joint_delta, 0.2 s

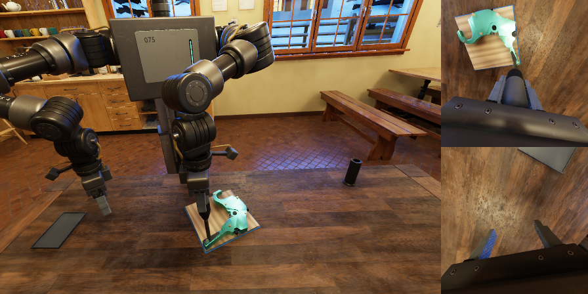R joints 81 47 -108 123 -72 -19 60, 388 -299 143, 0 -1 -100, -97 -26 0, 80. L joints 89 -9 -109 61 -73 11 57, 552 -23 193, -3 0 -100, 97 -25 -3, 35. Torso joints 829. Base. Camera 938 -85 572, -83 26 -49, 33 94 -5

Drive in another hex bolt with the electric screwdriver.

R500501500500500501499500 L496510505520517480509465
